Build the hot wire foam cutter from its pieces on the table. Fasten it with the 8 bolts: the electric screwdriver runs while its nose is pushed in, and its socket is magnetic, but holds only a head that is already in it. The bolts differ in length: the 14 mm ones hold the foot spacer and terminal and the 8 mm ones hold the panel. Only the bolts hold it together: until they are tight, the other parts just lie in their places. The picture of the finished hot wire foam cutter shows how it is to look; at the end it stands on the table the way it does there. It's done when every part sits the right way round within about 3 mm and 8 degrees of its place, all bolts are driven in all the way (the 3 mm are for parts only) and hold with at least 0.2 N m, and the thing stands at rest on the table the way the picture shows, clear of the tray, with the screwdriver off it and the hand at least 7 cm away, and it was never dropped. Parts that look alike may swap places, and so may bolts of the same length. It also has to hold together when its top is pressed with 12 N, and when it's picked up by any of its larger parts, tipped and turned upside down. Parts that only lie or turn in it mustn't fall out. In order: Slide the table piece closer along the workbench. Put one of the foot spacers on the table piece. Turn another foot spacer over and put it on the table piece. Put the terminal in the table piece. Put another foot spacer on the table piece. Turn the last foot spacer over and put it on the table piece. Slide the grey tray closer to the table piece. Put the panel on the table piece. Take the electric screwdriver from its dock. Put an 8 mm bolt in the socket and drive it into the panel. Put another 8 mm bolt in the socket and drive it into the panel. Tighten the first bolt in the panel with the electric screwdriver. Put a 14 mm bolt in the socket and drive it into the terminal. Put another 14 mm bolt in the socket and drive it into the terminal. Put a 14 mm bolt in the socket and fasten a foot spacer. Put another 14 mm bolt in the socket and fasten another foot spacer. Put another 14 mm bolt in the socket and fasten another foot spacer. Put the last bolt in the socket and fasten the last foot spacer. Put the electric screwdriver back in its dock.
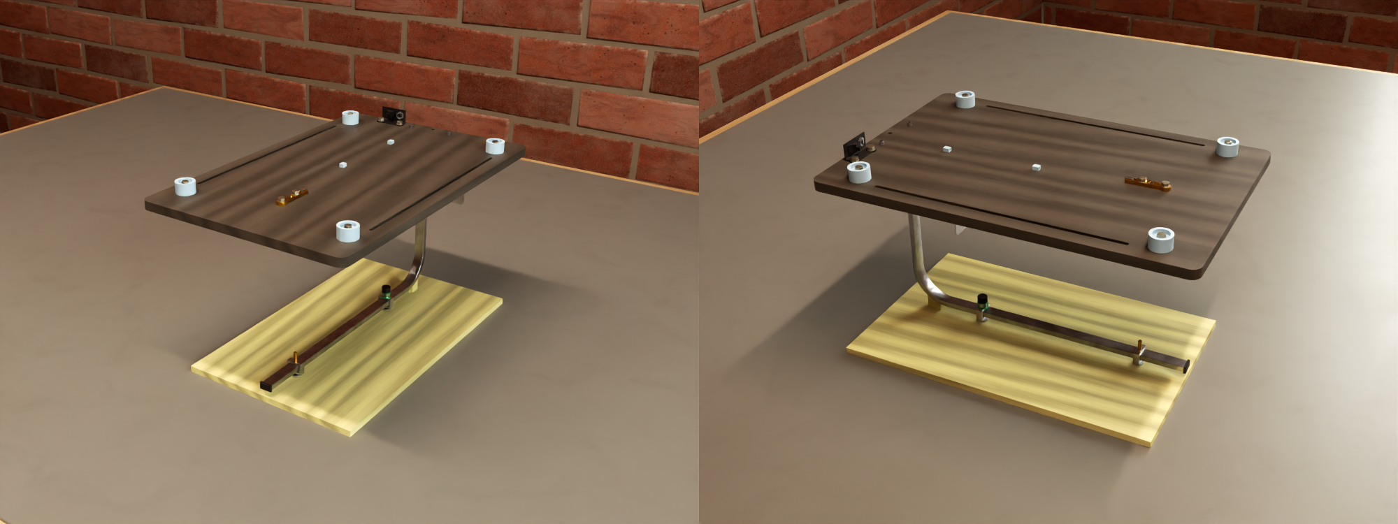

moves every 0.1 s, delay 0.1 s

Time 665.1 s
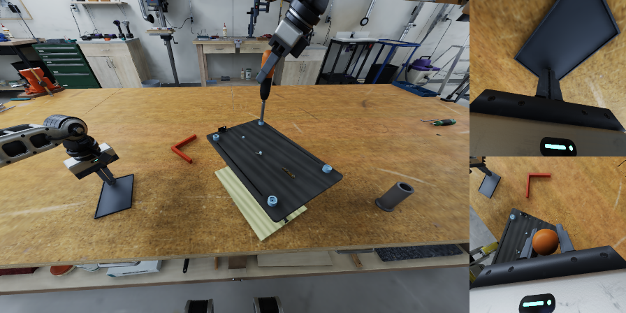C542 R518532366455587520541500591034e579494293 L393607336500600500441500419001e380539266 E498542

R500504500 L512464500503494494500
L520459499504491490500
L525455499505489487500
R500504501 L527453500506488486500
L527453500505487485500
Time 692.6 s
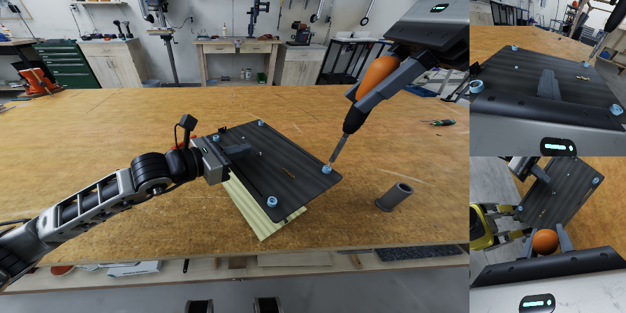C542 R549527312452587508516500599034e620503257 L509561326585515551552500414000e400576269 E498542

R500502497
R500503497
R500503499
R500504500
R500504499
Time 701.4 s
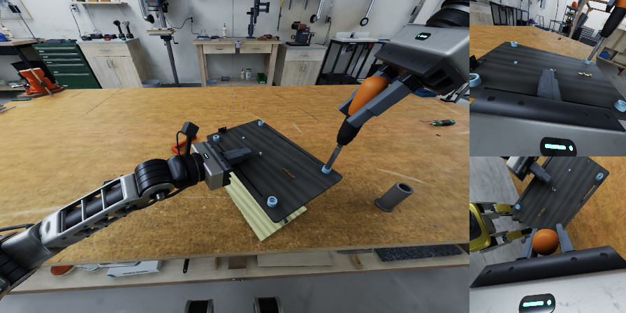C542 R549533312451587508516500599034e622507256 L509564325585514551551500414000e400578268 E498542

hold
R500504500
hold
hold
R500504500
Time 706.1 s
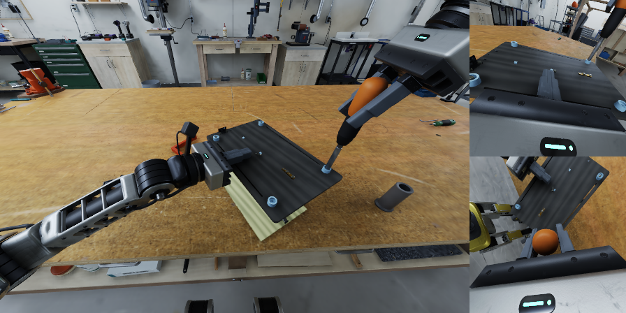C542 R549533312451587508516500599034e622507256 L509564325585514551551500414000e400578268 E498542

hold
hold
hold
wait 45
R500502500
R500499500
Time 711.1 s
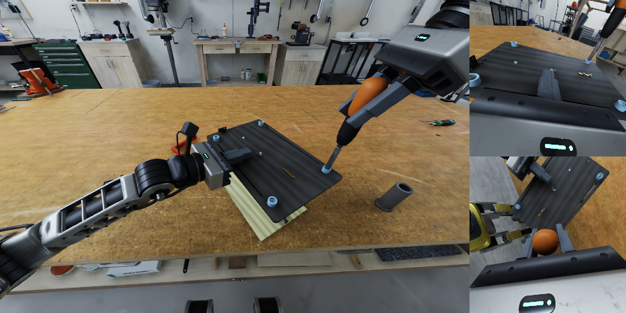C542 R549533312451587508516500599034e622507256 L509564325585514551551500414000e400578268 E498542

R500494499e498494499
R500489499
R500484499
R499485500
R500490501
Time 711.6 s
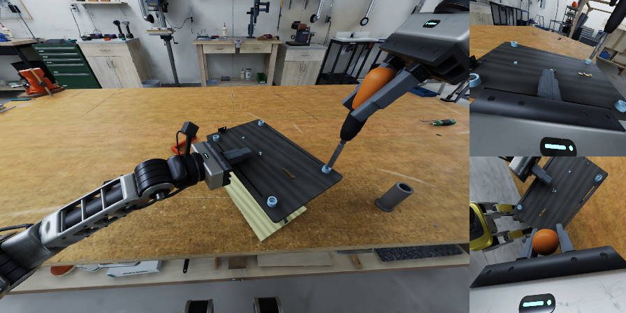C542 R549529312451587508516500599034e621504256 L509564325585514551551500414000e400578268 E498542

R500495501
hold
hold
hold
hold
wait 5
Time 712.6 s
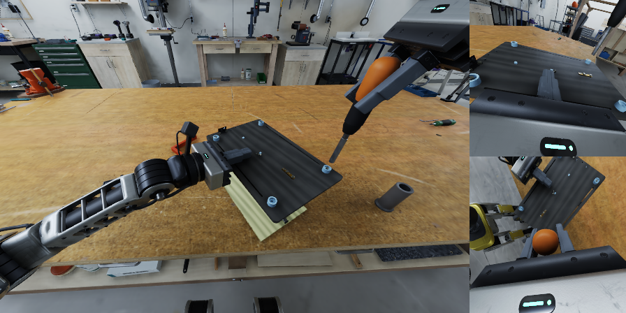C542 R549527312451587508516500599034e620503257 L509564325585514551551500414000e400578268 E498542

R502499500 L500502500
R506498503 L498500500
R513496506500501500500 L497495499499500501514
R523493509500502500500 L498488499500500501509
R530491512500503500500 L502481501
R533491513500503500500 L512477507500501503500
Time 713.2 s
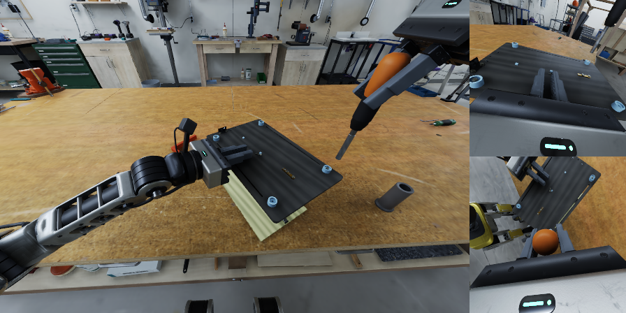C542 R554525314451587508517500599034e621505256 L508562325585515551552500414008e399576269 E498542

R531492513500502500500 L519477511500502507500
R524494510500502500500 L517485510501503518500
R515495506 L510495506502505529500
R507497503 L504502503502509537500
L500507501501513541500
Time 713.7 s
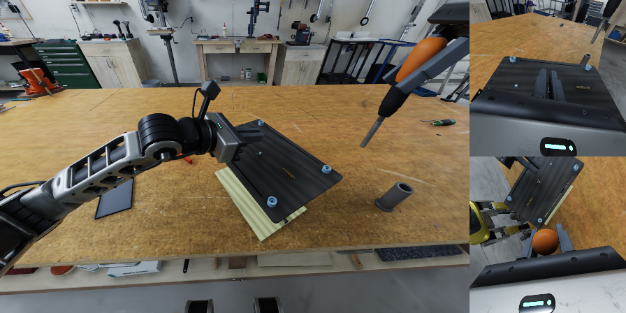C542 R568522320451587510521501598034e621506255 L515553329581535547546514412008e407563286 E498542

L498507499500516542500
L497506498498518541500
L497506497495521539500
L496505497492523538500
L495504497490524536500
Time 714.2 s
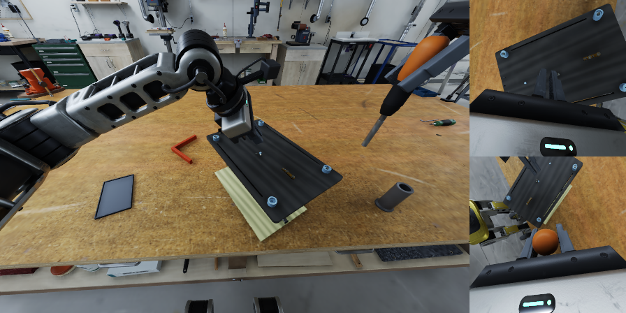C542 R569522320452587510521500598034e621506256 L515557329546585526498530405008e423535301 E498542

L496502497490523532500
L496501498491518524500
L497500499493512516500e528479498
L498500499496506508500
hold
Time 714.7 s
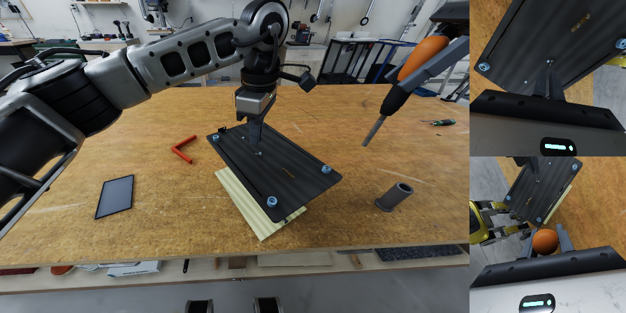C542 R569522320452587510521500598034e621506256 L513558328502600501454502411008e446520303 E498542

hold
hold
hold
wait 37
L500502500500501500500
L499507500
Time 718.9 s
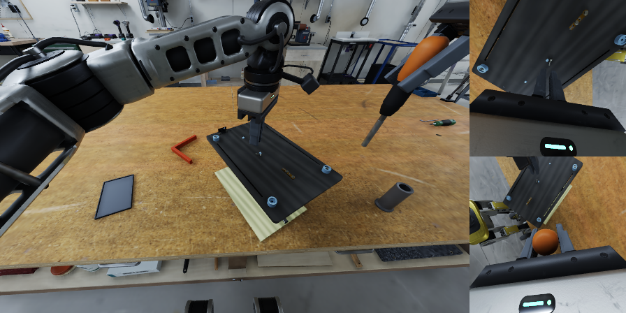C542 R569522320452587510521500598034e621506256 L513558328500600500453500412008e447519303 E498542

L498512500500501500500
L498515500500502500500
L499515500
L499512500
L500509500
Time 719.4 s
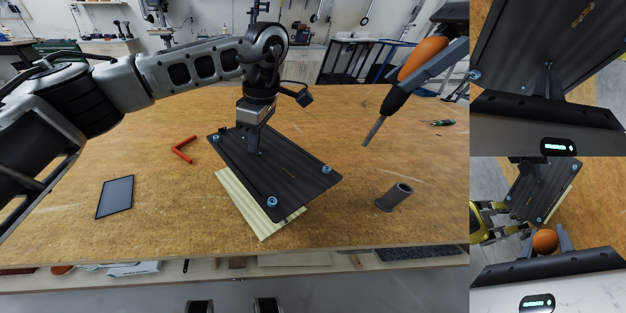C542 R569522320452587510521500598034e621506256 L512565328500600500451500413008e445522303 E498542

L500507500
L500504500
hold
L500501500500500500492
hold
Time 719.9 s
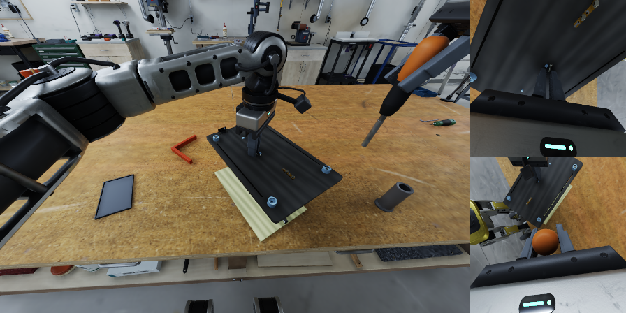C542 R569522320452587510521500598034e621506256 L512567328500600500451500413008e445524304 E498542

hold
hold
hold
hold
hold
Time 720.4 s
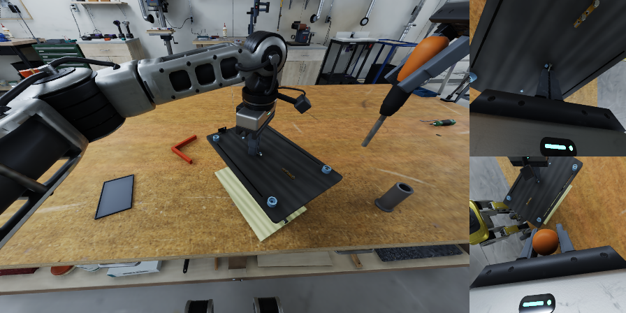C542 R569522320452587510521500598034e621506256 L512567328500600500451500413001e445524304 E498542

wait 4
L498500498
L497500496
L495500493
L495500492
L496500493
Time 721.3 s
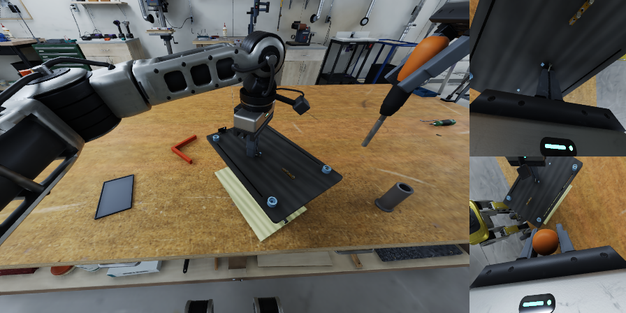C542 R569522320452587510521500598034e621506256 L511567326500600500451500413001e443524304 E498542

L497500494
hold
hold
hold
hold
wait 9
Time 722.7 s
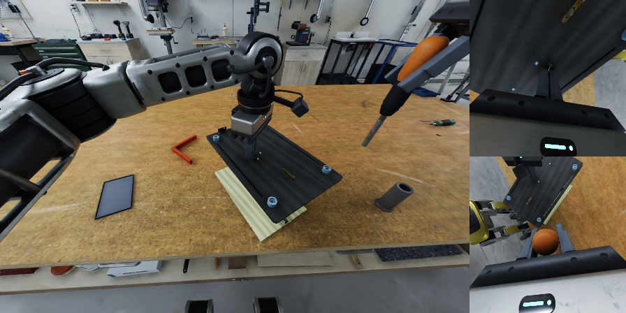C542 R569522320452587510521500598034e621506256 L510567324500600500451500413001e441524304 E498542

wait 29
L500500500500500500514
L500500500500500500507
hold
L501500499
L503500498
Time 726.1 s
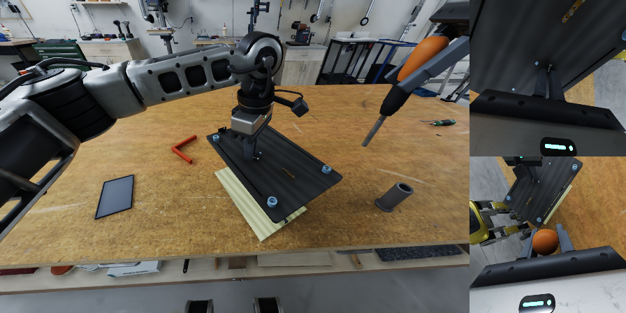C542 R569522320452587510521500598034e621506256 L510567324500600500451500413007e441524303 E498542

L504500498
L504500498
hold
L501501499
L500501500500500500493
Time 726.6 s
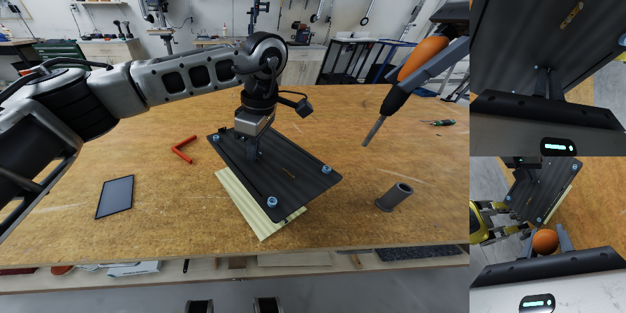C542 R569522320452587510521500598034e621506256 L511567323500600500451500413007e443524304 E498542

hold
hold
hold
hold
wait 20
L500497500
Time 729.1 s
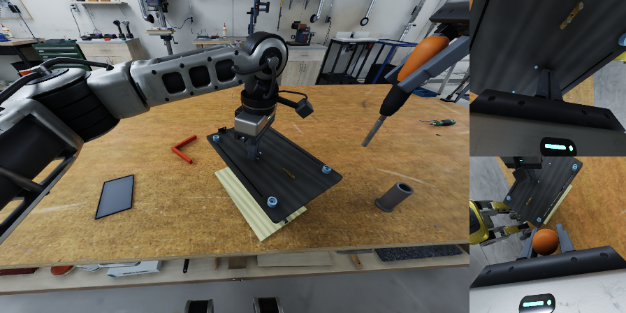C542 R569522320452587510521500598034e621506256 L511567323500600500451500413001e443524304 E498542

L500493500
L500486501501498497500
L501483501503495493500
L502486502507488486500
L504491503510482478500
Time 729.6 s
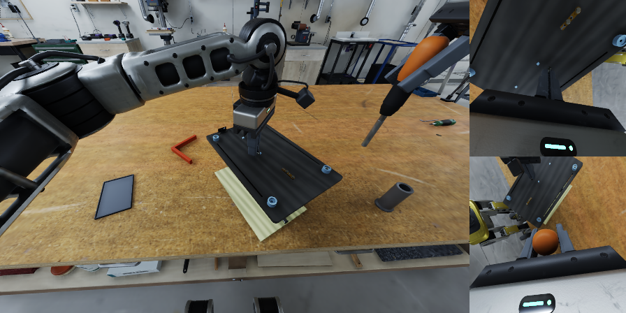C542 R569522320452587510521500598034e621506256 L511562323505600502454504411001e441522303 E498542

L504495503510478470500
R499499500 L504496503509477466500
R491499501500501500500 L505495503507478464500
R481499502500502500500e495491502 L505494503505479462500
R468498503501503499500 L503494503502481461500
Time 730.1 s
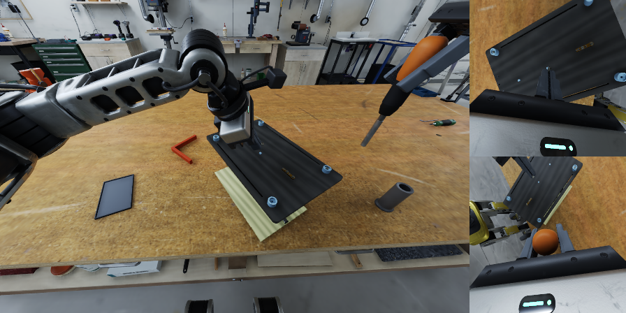C542 R567522320451587510522501598034e621506256 L514558325549582528501532405001e418532299 E498542

R457497504501504499500 L502493503500483460500
R450497504500505500500 L501493502499486459500
R449497504499505501500 L500495501498490460500
R448497505500505501500 L494502501498493468500
R448498505500505500500e475475516 L488510500498495477500
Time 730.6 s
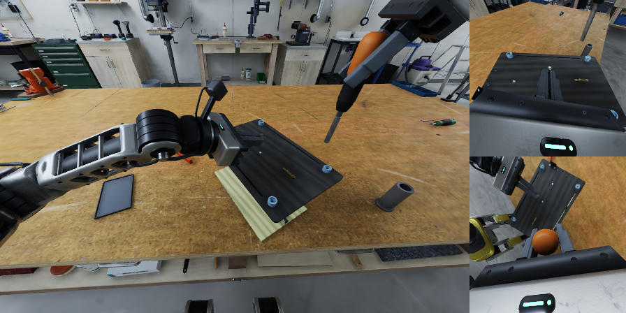C542 R545520322453587514529500596034e614496262 L515555326582533547546512412001e403559285 E498542

R448498505500505500500 L486515499499498487500
R448497505501504500500 L488515499500499495500
R449497506501504501500 L493510500
R451497506500505501500
R460497504500504501500
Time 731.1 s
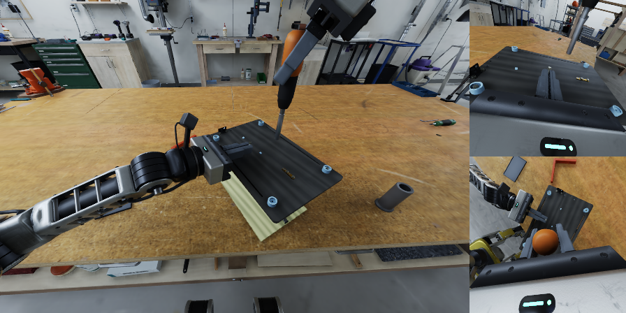C542 R517520325455587518537500593034e598484272 L509561326585515551552500414001e398571272 E498542

R472498503500503500500
R486499502
hold
hold
hold
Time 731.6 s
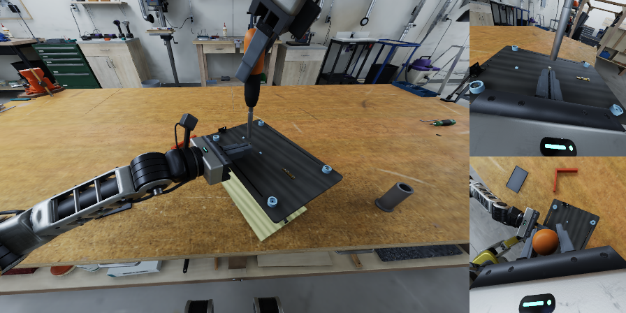C542 R504520327456587520541500591034e588480276 L509561326585515551552500414001e398571272 E498542

hold
hold
hold
hold
hold
hold
hold
hold
hold
hold
hold
R500499500
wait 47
R501503500
R501507501
R502509501
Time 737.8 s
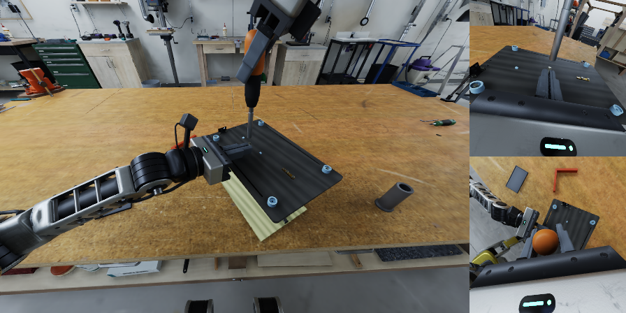C542 R505521327455587520541500591034e589480276 L509561326585515551552500414001e398571272 E498542

R501508501
R500507500
R500506500
R500503501
R500501502
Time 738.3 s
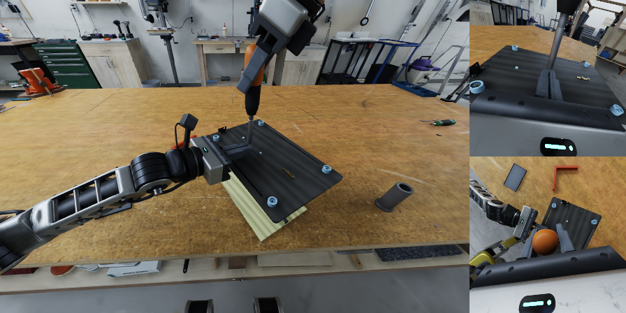C542 R505525327455587520541500591034e589481277 L509561326585515551552500414001e398571272 E498542

R499501500 L500498499
R498500499 L500498499
R500500497
R501500497501500501500
R503501499
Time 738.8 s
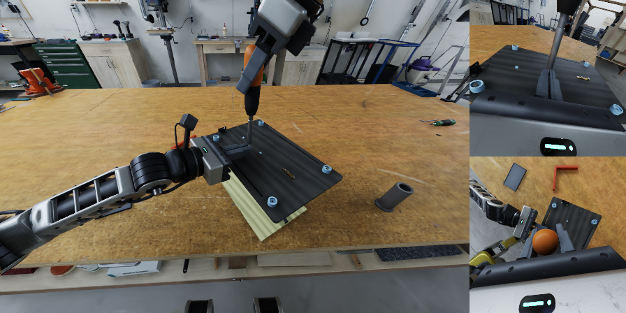C542 R505525327456587520541500591034e589481277 L509561326585516551552500414001e398571272 E498542

R503501502e500499498
R501501503
R499501503
R498503501
R499504499
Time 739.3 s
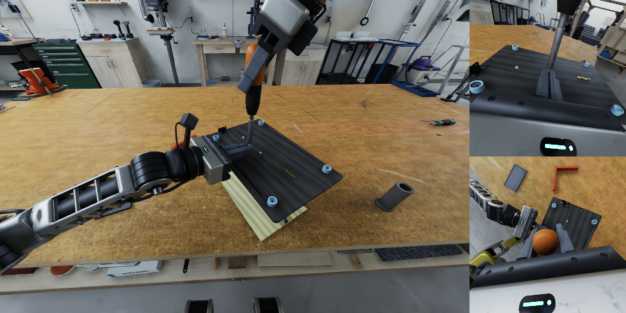C542 R505525328455587519541501591034e590481276 L509561326584516551552500414001e398571272 E498542

R500506498
R500506499
R500506500 L501497500502501497500
L500497500503500495500
L500497500504500493500
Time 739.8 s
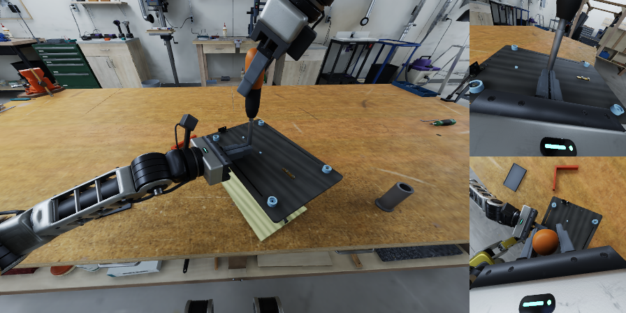C542 R505526327455587520541500591034e590481276 L509561326585514551551500414001e398571272 E498542

L501497500505500492500e506518487
L501498500505500493500
L501498499504500494500
R500500500
R500498500
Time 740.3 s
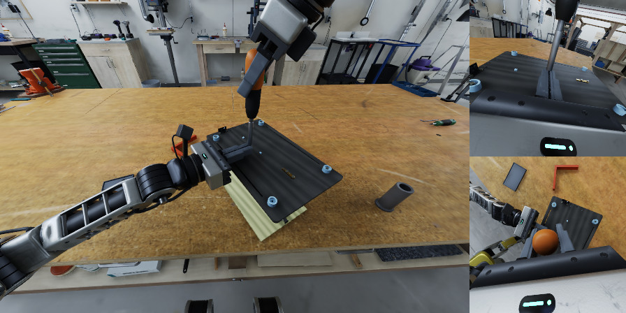C542 R505526327455587520541500591034e590481276 L509561326586501551551500414001e400578266 E498542

R499498500
hold
L499500500
hold
L500500500
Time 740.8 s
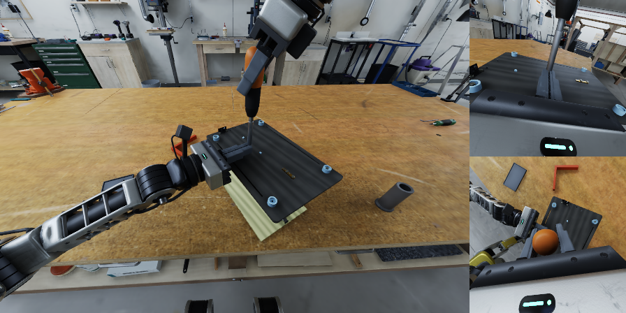C542 R505526327455587520541500591034e589481276 L509561326586500551551500414001e400579266 E498542

hold
hold
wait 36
L500500500500500499514
L500500500500500499511
hold
